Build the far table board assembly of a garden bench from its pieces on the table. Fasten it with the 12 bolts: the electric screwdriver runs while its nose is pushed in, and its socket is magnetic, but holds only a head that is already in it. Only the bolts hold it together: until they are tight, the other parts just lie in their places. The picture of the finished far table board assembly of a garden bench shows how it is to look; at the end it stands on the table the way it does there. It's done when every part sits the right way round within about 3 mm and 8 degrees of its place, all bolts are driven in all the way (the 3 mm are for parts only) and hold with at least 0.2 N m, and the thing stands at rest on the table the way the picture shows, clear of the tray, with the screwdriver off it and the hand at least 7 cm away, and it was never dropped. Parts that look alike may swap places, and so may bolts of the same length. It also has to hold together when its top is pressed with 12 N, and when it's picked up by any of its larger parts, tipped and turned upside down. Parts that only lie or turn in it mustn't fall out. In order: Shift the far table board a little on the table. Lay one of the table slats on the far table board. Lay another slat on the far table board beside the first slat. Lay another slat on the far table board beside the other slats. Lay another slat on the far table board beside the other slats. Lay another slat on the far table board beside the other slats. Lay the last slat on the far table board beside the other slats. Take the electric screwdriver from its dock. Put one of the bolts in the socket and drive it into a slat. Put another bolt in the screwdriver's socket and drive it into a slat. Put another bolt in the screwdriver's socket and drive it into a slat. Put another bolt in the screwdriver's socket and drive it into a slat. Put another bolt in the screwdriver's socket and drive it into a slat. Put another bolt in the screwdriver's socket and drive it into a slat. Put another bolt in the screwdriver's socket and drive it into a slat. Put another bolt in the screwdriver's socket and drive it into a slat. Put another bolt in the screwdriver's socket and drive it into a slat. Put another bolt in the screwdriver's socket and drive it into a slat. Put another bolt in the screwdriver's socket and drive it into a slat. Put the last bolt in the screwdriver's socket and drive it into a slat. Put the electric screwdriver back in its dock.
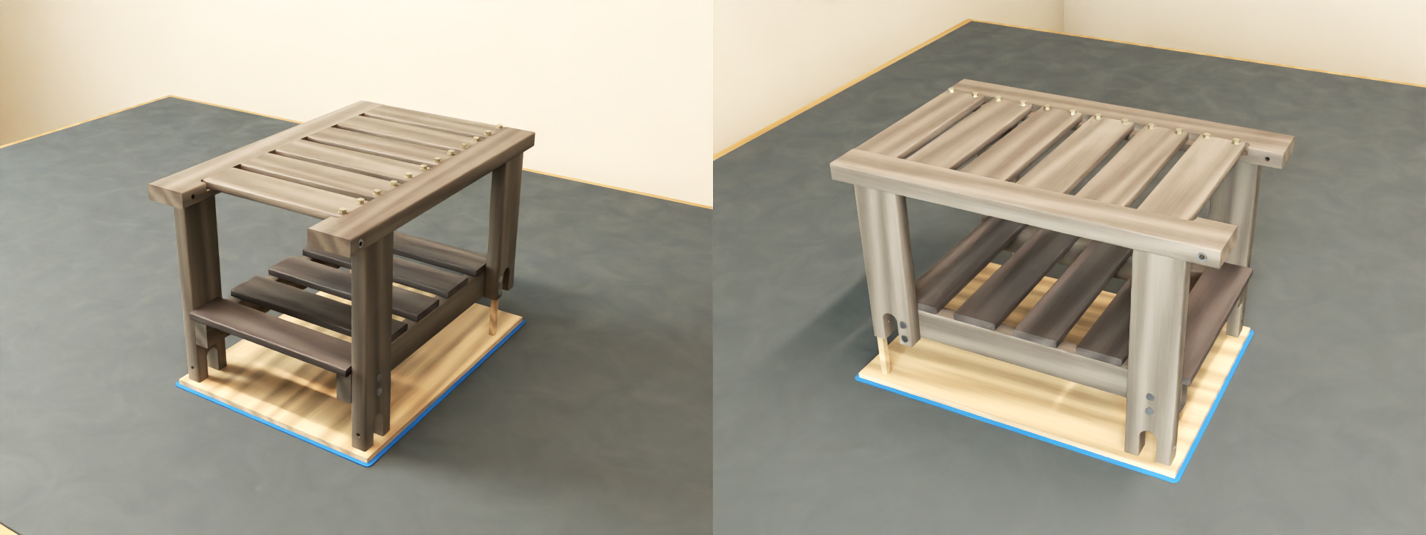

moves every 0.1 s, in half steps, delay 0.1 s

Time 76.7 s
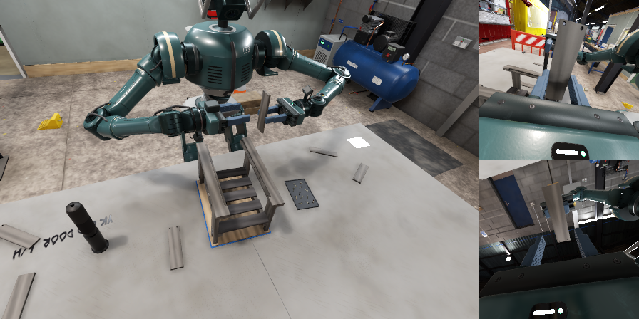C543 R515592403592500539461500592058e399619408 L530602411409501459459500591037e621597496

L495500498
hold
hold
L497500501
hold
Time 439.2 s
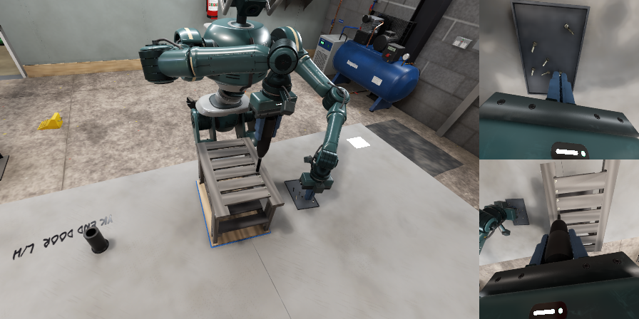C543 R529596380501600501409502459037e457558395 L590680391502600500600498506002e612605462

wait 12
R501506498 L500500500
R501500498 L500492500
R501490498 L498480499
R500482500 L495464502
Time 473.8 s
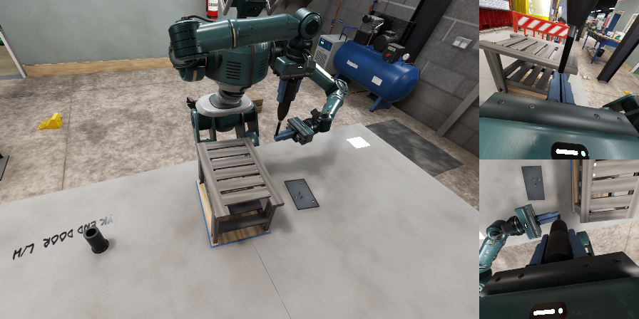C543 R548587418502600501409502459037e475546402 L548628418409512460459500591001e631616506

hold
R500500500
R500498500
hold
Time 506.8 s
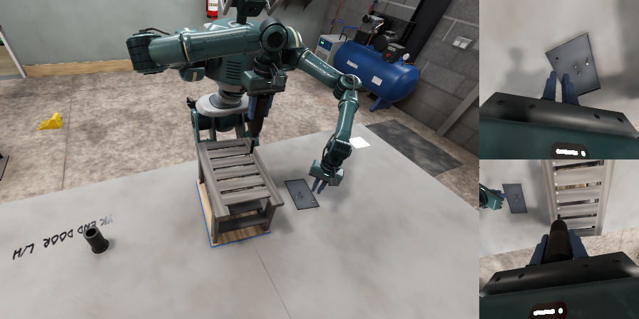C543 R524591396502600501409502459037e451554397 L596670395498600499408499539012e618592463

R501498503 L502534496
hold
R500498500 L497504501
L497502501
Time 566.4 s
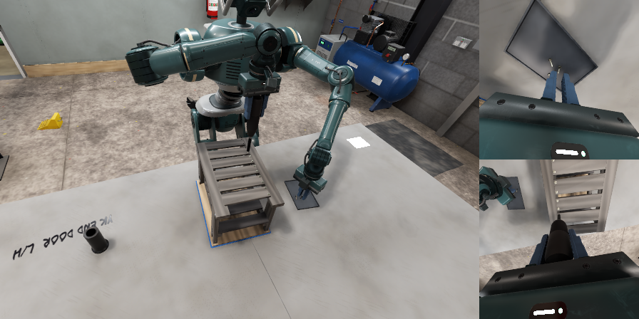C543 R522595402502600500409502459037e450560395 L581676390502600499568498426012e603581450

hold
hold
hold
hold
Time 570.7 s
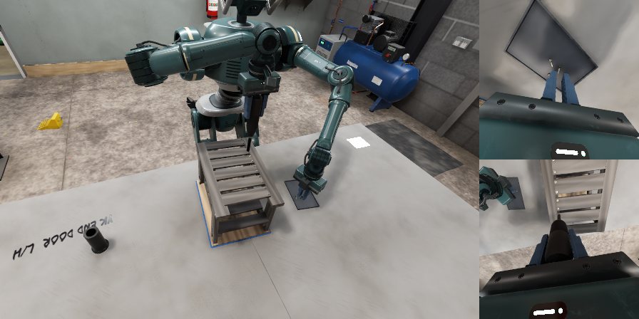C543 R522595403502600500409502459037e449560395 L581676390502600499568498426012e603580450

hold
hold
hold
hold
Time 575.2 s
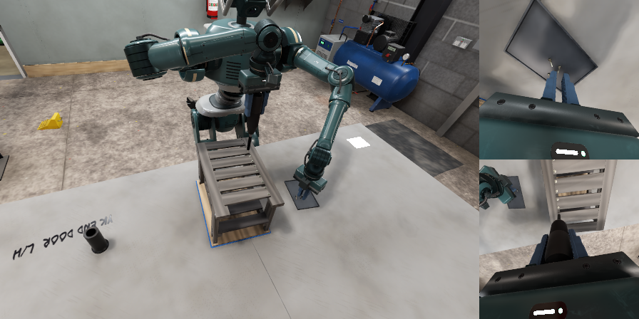C543 R522593403502600501409502459037e449557396 L581676390502600499568498426012e603581450

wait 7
R501502498
R502506496
R502508496
R501508498
R500510500
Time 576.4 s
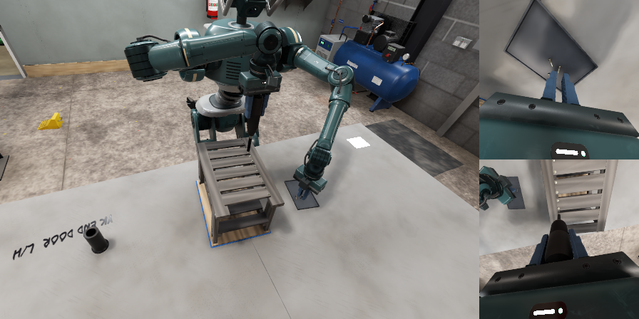C543 R522594402502600501409502459037e449558396 L581676390502600499568498426012e603581450

R500510500
hold
hold
hold
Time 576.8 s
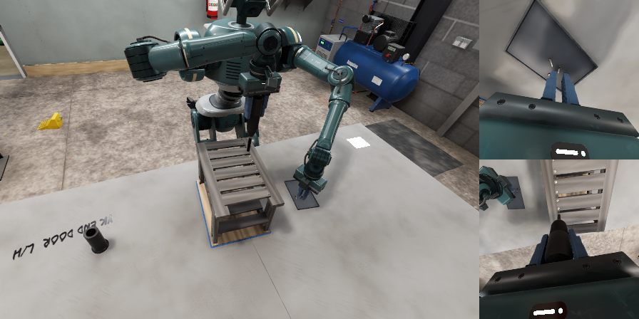C543 R522595402501600501409502459037e449558396 L581676390502600499568498426012e603581450

hold
Re506526492
R501508498
hold
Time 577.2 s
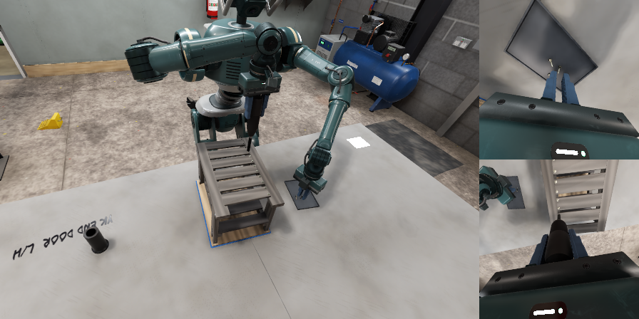C543 R522594402502600501409502459037e450560395 L581676390502600499568498426012e603581450

hold
hold
hold
R501508498
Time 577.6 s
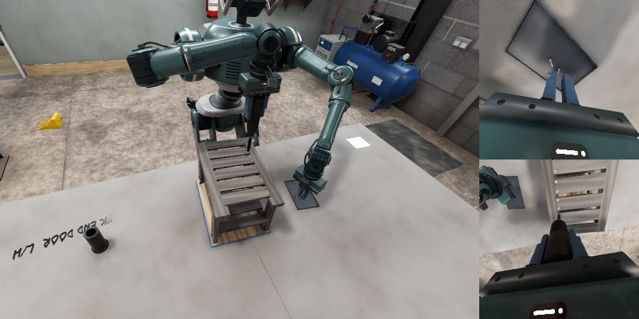C543 R522595402501600501409502459037e450561395 L581676390502600499568498426012e603581450

hold
hold
hold
hold
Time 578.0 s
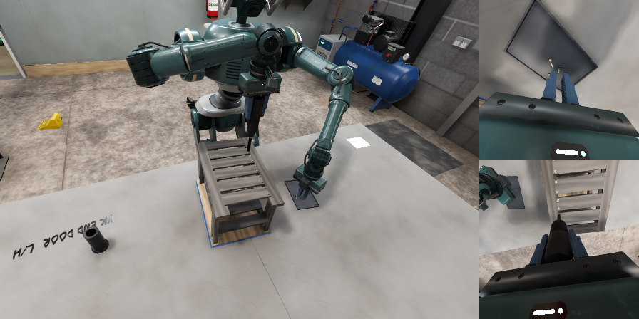C543 R522595402501600501409502459037e450561395 L581676390502600499568498426012e603581450

hold
hold
hold
hold
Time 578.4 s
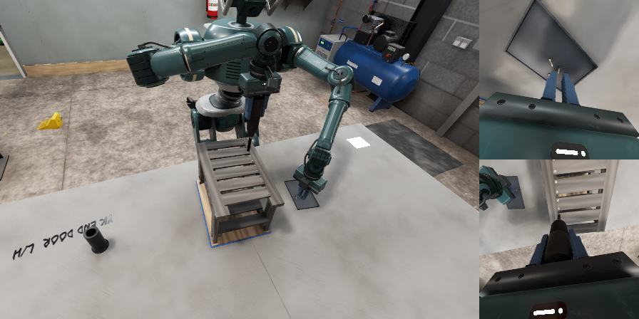C543 R522595402501600501409502459037e450561395 L581676390502600499568498426012e603581450

hold
hold
hold
hold
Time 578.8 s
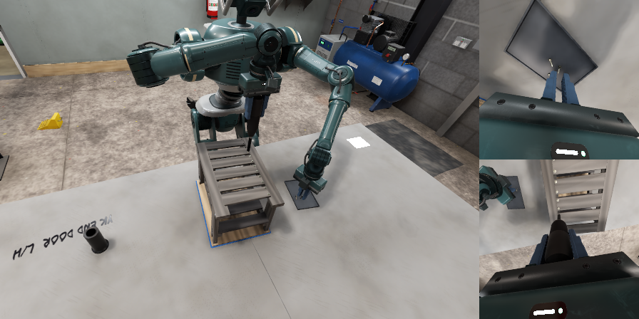C543 R522595402501600501409502459037e450561395 L581676390502600499568498426012e603581450

hold
hold
hold
R500506500
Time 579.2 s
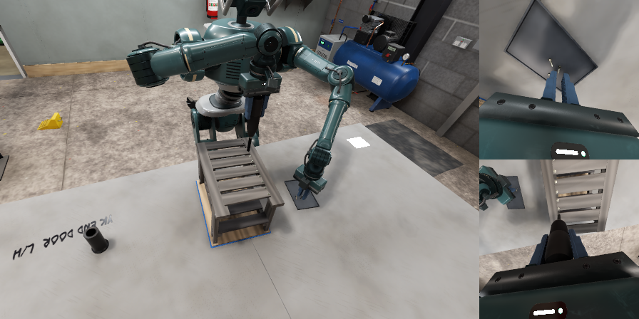C543 R522595402501600501409502459037e450561395 L581676390502600499568498426012e603580450

R500500500e495492502
R499494497
R501490498e495482506
R501490498
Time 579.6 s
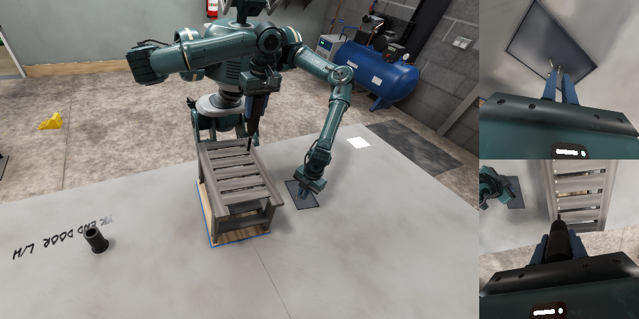C543 R522594402501600501409502459037e450560395 L581676390502600499568498426012e603580450

R500490500
R499494502
hold
hold
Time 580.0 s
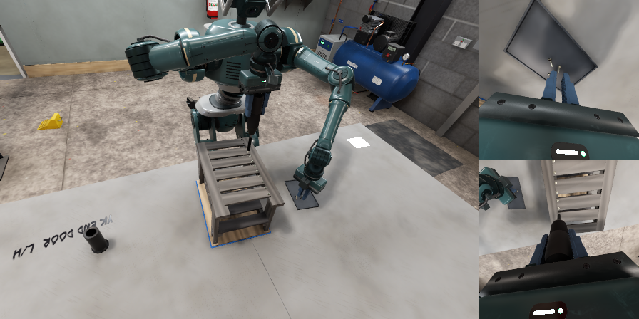C543 R522593402502600501409502459037e450558396 L581676390502600499568498426012e603581450

hold
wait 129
Re497490503
R499496502
R497496503e493484506
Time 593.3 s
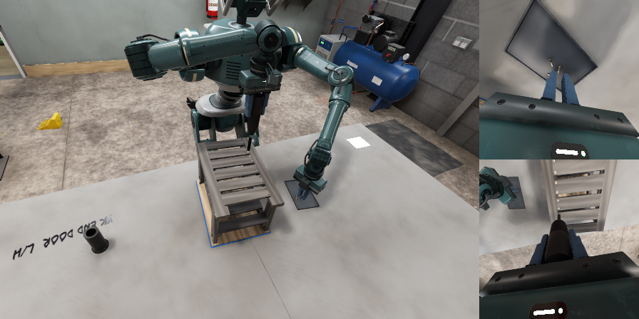C543 R522593402501600501409502459037e449557396 L581676390502600499568498426012e603581450

hold
R499498502e496488505
hold
hold
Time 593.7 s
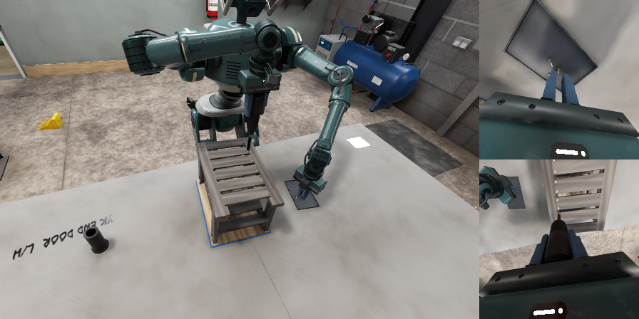C543 R522593402502600501409502459037e448555397 L581676390502600499568498426012e603581450

hold
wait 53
R499500502
R499504502
R499508502
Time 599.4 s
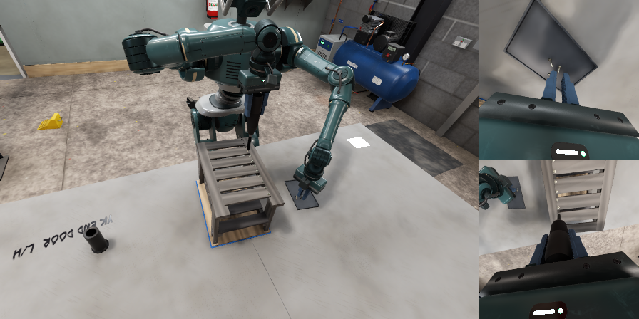C543 R522593403502600501409502459037e448554397 L581676390502600499568498426012e603581450

R499508502
R500508500
R500510500
hold
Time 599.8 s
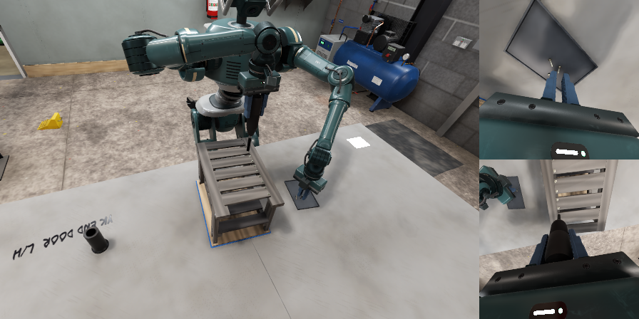C543 R522594403502600500409502459037e448555397 L581676390502600499568498426012e603580450

hold
hold
hold
Re507530490
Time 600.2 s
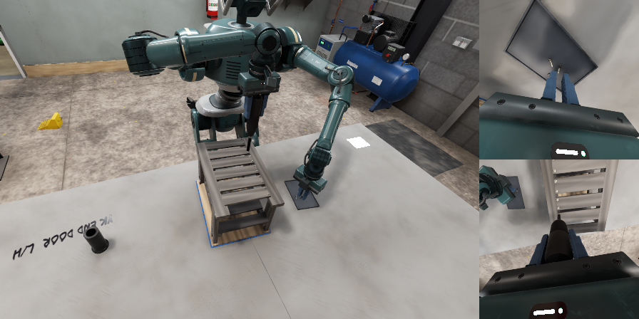C543 R522595403502600501409502459037e448555397 L581676390502600499568498426012e603581450

R500508500
hold
hold
hold
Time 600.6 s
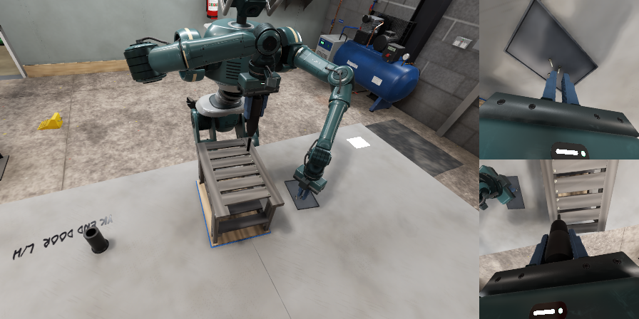C543 R522595403502600501409502459037e449559395 L581676390502600499568498426012e603581450

hold
hold
R500508500
hold
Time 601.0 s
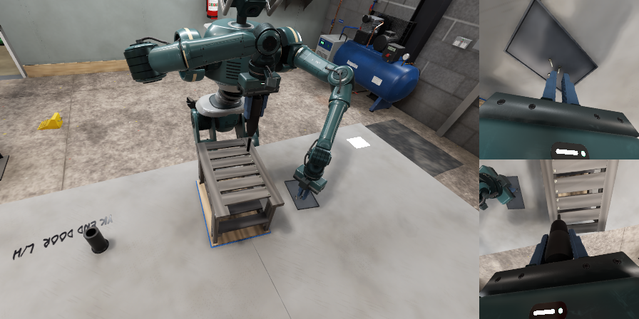C543 R522595403502600500409502459037e449559395 L581676390502600499568498426012e603581450

hold
hold
R498508499
hold
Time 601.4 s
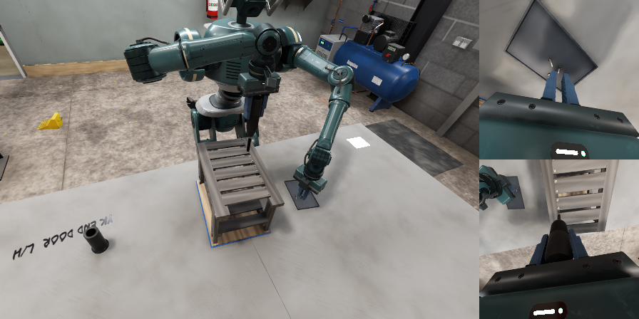C543 R522595403502600500409502459037e449559395 L581676390502600499568498426012e603581450

hold
hold
R500508500
hold
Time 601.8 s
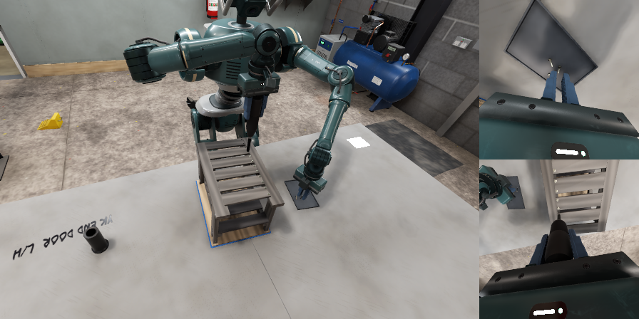C543 R522595403502600500409502459037e449559395 L581676390502600499568498426012e603581450

hold
hold
hold
R500508500
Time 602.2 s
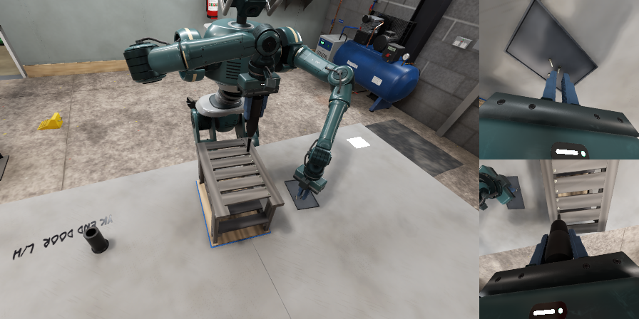C543 R522595403502600500409502459037e449559395 L581676390502600499568498426012e603581450

hold
hold
hold
R500508500
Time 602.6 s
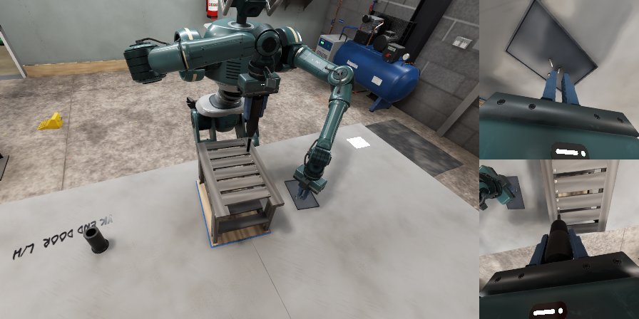C543 R522596403502600500409502459037e449559395 L581676390502600499568498426012e603581450

hold
hold
hold
hold
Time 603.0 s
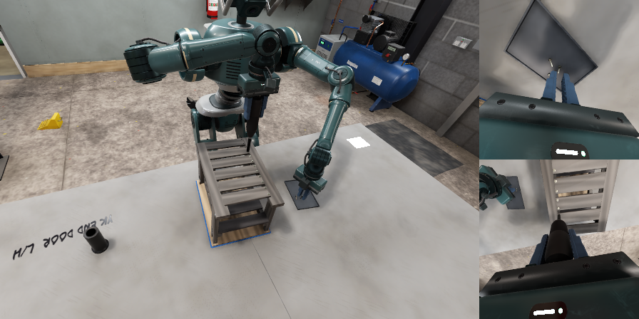C543 R522596403502600500409502459037e449559395 L581676390502600499568498426012e603581450

R500508500
hold
hold
hold
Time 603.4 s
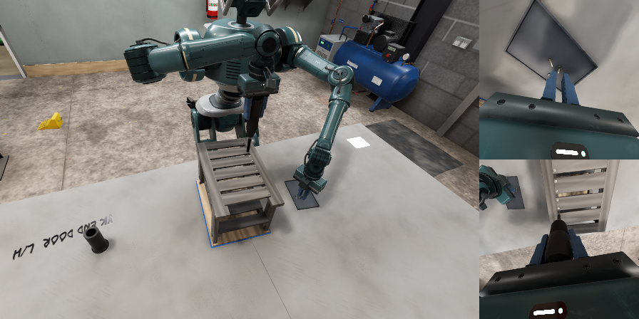C543 R522596403502600500409502459037e449559395 L581676390502600499568498426012e603581450

R500508500
hold
hold
hold
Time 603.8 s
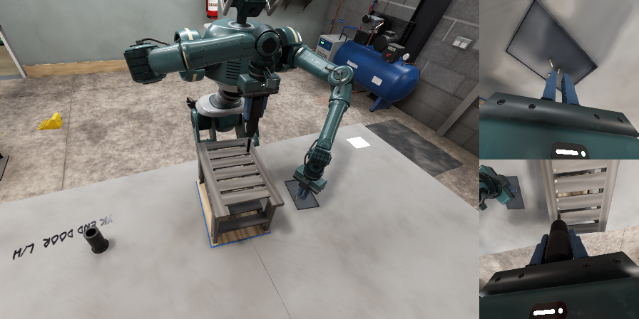C543 R522596403502600500409502459037e449559395 L581676390502600499568498426012e603581450

hold
R498508499
hold
hold
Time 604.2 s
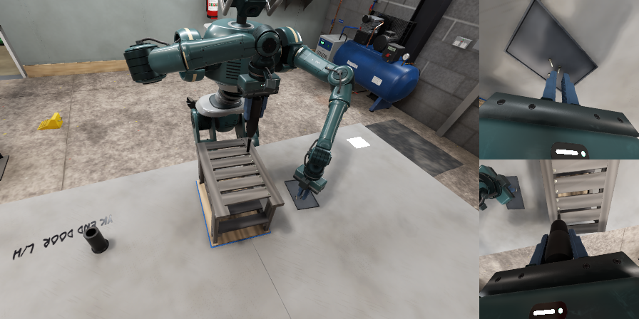C543 R522596403502600500409502459037e449559395 L581676390502600499568498426012e603581450

R500508500
hold
hold
hold
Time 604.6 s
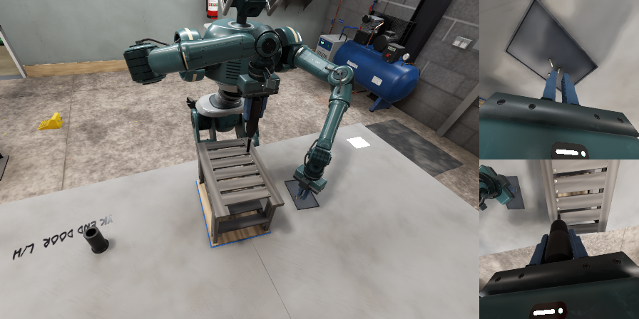C543 R522596403502600500409502459037e449559395 L581676390502600499568498426012e603581450

hold
hold
R500508500
hold
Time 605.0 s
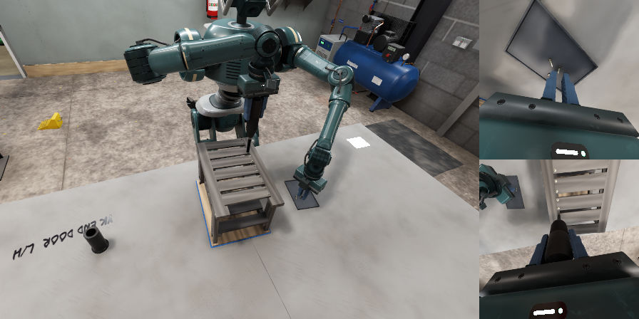C543 R522596403502600500409502459037e449559395 L581676390502600499568498426012e603581450

hold
hold
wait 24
L500502500500498500503
L502510501502494501500
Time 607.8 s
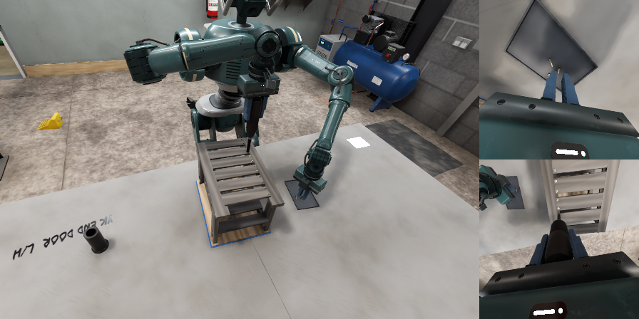C543 R522596403502600500409502459037e449559395 L581676390502600499568498427013e603581450

L503518503502490501495
L501518503
L500514500500498500493
L498508499
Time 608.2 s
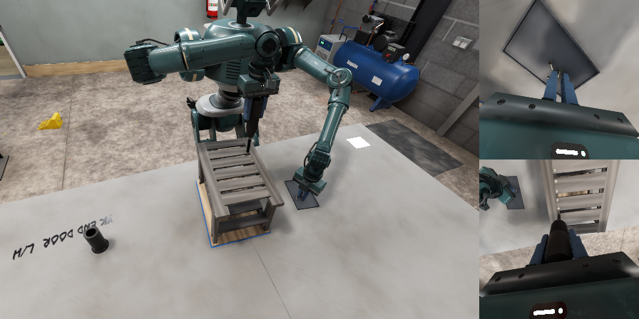C543 R522596403502600500409502459037e449559395 L581679391501600500571499430006e603583450

L497504501
L502500505
L505500504
L504502502
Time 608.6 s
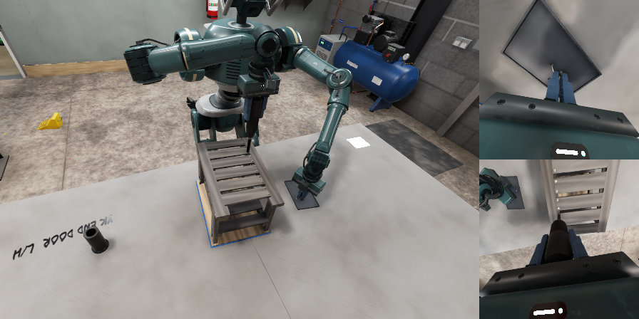C543 R522596403502600500409502459037e449559395 L581680391501600500571499430005e603583450

L502504501
hold
L502504501500500500495
hold
hold
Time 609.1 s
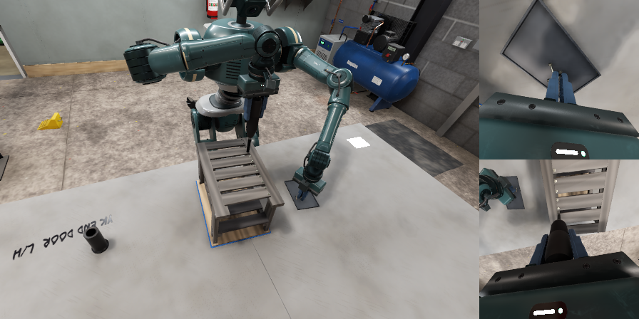C543 R522596403502600500409502459037e449559395 L581680391501600500571499430003e603583450

hold
hold
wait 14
R500504500 L500500500
R500498500 L501492498
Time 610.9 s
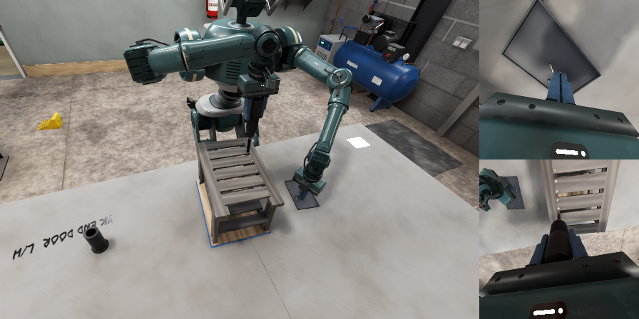C543 R522596403502600500409502459037e449559395 L582680391501600499571499430002e603583450

R500490500 L500478500
R500482500e498484504 L497458503
R499474502e499474508 L493444510496514505500
R503472503e503472508 L485440519491544516500
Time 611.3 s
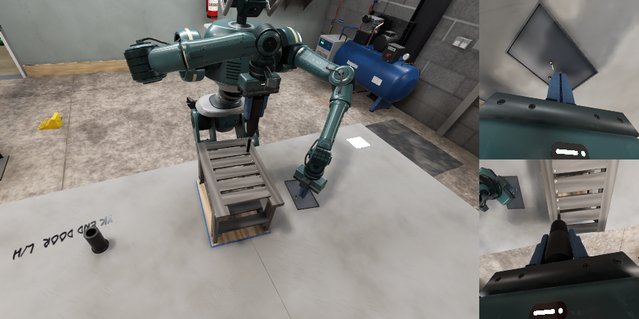C543 R522595403502600501409502459037e449558396 L582675392501600499571499430002e605579451

R516476509 L482446525485566524500
R536474518 L481454522478576525500
R553472528e554472507 L481462522472580524500
R564474538 L480464524468580523500
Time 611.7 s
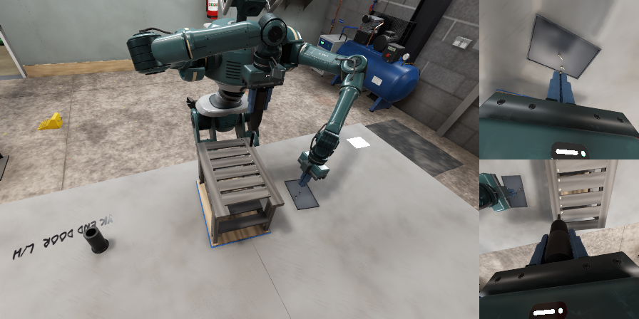C543 R526589405502600501409502459037e453553397 L578663397485598491534497406002e616573461

R572474541 L479462523462580520500
R572474539 L479462523457578518500
R564478533 L480464526453574516500
R549486527 L480462526450572515500
